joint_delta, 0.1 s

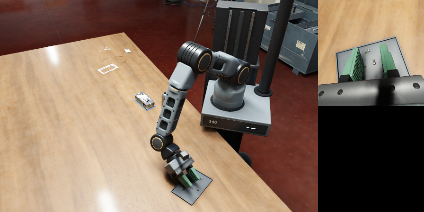R joints 32 52 106 77 61 25, 505 -90 43, 44 73 -53, 85 -52 0, 33. Torso joints 474. Base. Camera 1202 -32 934, -76 -20 -61, -25 97 0

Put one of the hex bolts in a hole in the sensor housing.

R500499501500500501497 B500500500
